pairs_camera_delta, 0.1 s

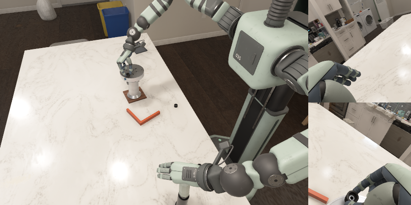R -137 -149 1087, 24 90 37, -85 38 -36, 8, tips 13 25 105, 13 53 106, 6 37 55, -8 35 50. L 67 201 630, -12 33 94, 98 17 7, 81, tips 13 9 104, 18 -86 105, 4 -88 105, -10 -88 102. Base. Camera 1613, -1 -71 -70

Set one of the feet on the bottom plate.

R: position x=-1 y=+3 z=+2 rotation rx=-0.5 ry=-0.3 rz=+0.3 grip=-8 thumb thumb_x=+1 thumb_y=+7 thumb_z=-2 index index_x=+1 index_y=-7 index_z=-2 middle middle_x=+0 middle_y=+0 middle_z=+0 ring ring_x=+0 ring_y=+0 ring_z=+0 | L: position x=+0 y=+0 z=+0 thumb thumb_x=+0 thumb_y=+1 thumb_z=+0 index index_x=+0 index_y=-2 index_z=+0 middle middle_x=+0 middle_y=+0 middle_z=+0 ring ring_x=+0 ring_y=+0 ring_z=+0 | base forward=+0 left=+0 turn_left=+0.0
